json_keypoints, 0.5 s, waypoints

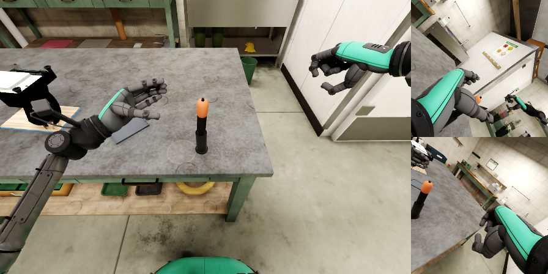R 518 -288 285, 34 24 -91, 75 52 42, 10, tips 17 29 107, 18 65 108, 7 43 73, -10 39 65, -21 39 59. L 473 108 273, 0 -99 11, -99 -2 -12, 94, tips 15 8 124, 21 -101 125, 4 -102 125, -12 -102 122, -27 -100 105. Base. Camera 136 -1 530, 64 -1 -77, -1 -100 0
{"right": {"points": [477.2, -316.7, 394.1, 506.7, -295.5, 278.8, 529.1, -280.0, 291.2], "thumb": [17.1, 29.0, 106.7], "index": [17.6, 64.6, 107.6], "middle": [6.7, 43.2, 73.1], "ring": [-9.6, 39.3, 64.5], "little": [-21.1, 38.7, 59.2]}, "left": {"points": [472.9, 227.7, 258.9, 416.6, 107.5, 265.9, 530.1, 109.5, 279.3], "thumb": [15.4, 7.9, 124.2], "index": [20.6, -101.1, 125.3], "middle": [4.1, -101.6, 125.4], "ring": [-12.4, -101.8, 121.9], "little": [-27.3, -99.5, 104.9]}, "base": [0.0, 0.0, 0.000]}

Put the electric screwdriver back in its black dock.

{"right": {"points": [477.3, -316.8, 394.1, 501.5, -299.3, 275.8, 534.4, -276.5, 294.1], "thumb": [16.0, 19.6, 106.4], "index": [16.0, 74.9, 107.2], "middle": [6.6, 43.4, 74.3], "ring": [-9.6, 40.1, 65.2], "little": [-20.6, 38.7, 59.2]}, "left": {"points": [425.8, 289.2, 334.5, 368.4, 169.4, 341.1, 482.1, 170.6, 355.7], "thumb": [15.4, 8.3, 124.8], "middle": [4.1, -102.2, 125.4], "ring": [-12.4, -101.9, 121.9], "little": [-27.9, -101.7, 103.6]}, "base": [-0.3, -0.2, 0.000]}
